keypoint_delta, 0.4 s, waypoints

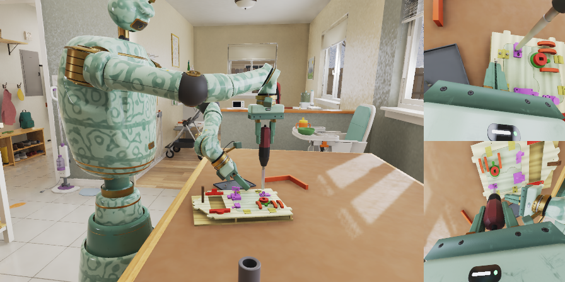R 181 187 925, 1 100 -1, -99 1 -12, 34. L 126 371 970, 69 73 -1, -1 1 -100, 2. Base. Camera 410, 0 20 98, 100 0 0

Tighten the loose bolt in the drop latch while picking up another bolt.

R501499500490501498510501501 L501506500499502505498503496
